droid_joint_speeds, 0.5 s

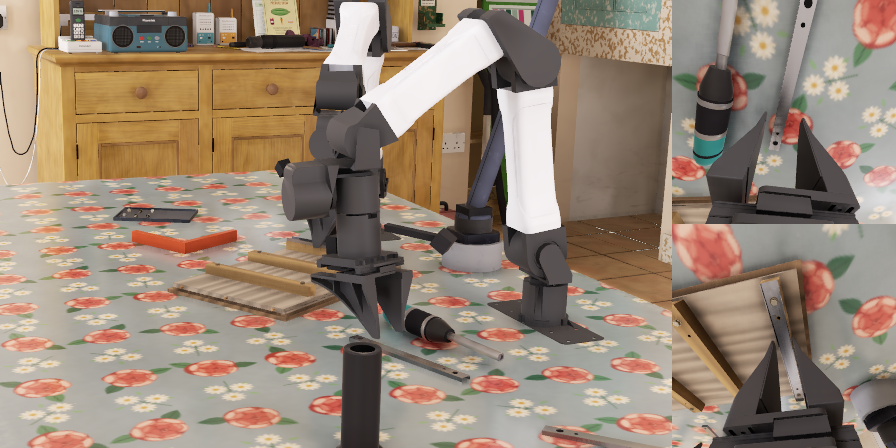R joints 56 5 117 56 86 -65, 237 -93 41, -4 6 -100, -86 -50 0, 21. L joints 3 8 117 57 96 -67, 329 343 35, -3 11 -99, 94 34 1, 40. Camera 938 1542 473, -40 -89 -22, -92 40 2

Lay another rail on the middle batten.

[0.00, -0.02, 0.00, 0.01, 0.00, 0.00, 0.76, 0.00, 0.00, 0.00, 0.00, 0.00, 0.00, 0.46]
